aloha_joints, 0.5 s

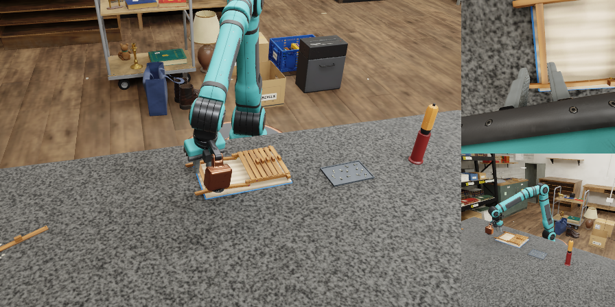R joints 45 10 102 -9 80 -34, 484 -464 78, -25 4 -97, 14 99 0, 28. Base. Camera 1378 -929 855, -69 43 -58, 53 85 0
[0.779, 0.167, 1.784, -0.149, 1.393, -0.594, 0.25, 0.000, 0.000, 0.000]

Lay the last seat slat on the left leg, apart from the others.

[0.954, 0.325, 1.578, -0.038, 1.485, -0.145, 0.26, 0.000, 0.000, 0.000]
